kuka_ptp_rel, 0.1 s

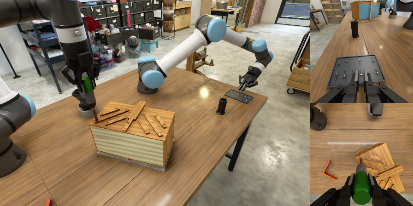R joints 33 -14 103 90 90 33, 314 -93 338, 0 1 -100, 0 100 1, 31. L joints -58 56 57 57 69 13, 561 795 43, -11 -84 -53, -99 13 0, 10. Camera 854 -306 619, -58 58 -57, 72 70 -3

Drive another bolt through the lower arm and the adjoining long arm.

R: GRIP(21.1)
